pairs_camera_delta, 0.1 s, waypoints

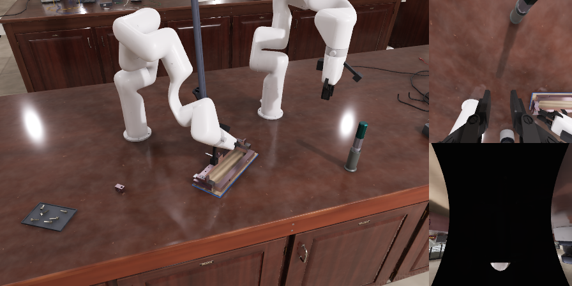R 64 -3 1361, 42 15 90, -84 -31 44, 32. L 434 -197 1259, 1 82 58, -55 49 -68, 30. Camera 839, 0 -82 -58

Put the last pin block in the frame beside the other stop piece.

R: position x=-8 y=-25 z=-23 rotation rx=-0.6 ry=+0.0 rz=+0.0 | L: position x=+0 y=+0 z=+0
